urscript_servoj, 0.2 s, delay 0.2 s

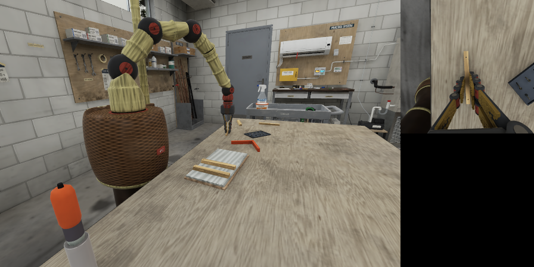R joints -59 41 33 72 0 33 140, 366 552 781, 0 1 -100, 99 15 1, 10. Torso joints 261. Base. Camera 720 -636 1141, -41 86 -29, 91 42 -3
servoj([-1.0225, 0.7105, 0.5813, 1.2598, 0.0011, 0.5757, 2.4444])
rq_move(235)
set_torso([0.261])
set_base([0.000, 0.000, 0.0000])

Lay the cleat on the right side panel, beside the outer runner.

servoj([-1.0071, 0.6377, 0.5896, 1.3176, 0.0025, 0.5842, 2.4046])
rq_move(240)
set_base([0.000, 0.000, -0.0001])
